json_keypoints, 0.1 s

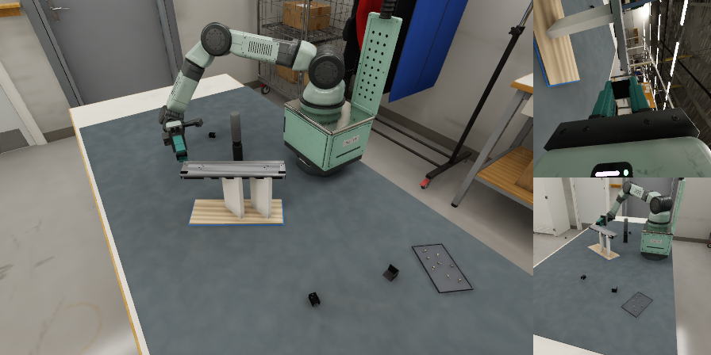R 513 -110 936, 20 98 -9, 3 8 100, 27. Camera 703 676 1482, -42 -64 -65, -84 55 0
{"arm": {"points": [488.9, -227.5, 946.9, 511.9, -112.3, 912.8, 513.6, -108.4, 960.1]}}

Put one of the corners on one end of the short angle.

{"arm": {"points": [490.5, -202.6, 943.5, 517.5, -85.8, 932.2, 517.5, -85.6, 952.2]}}
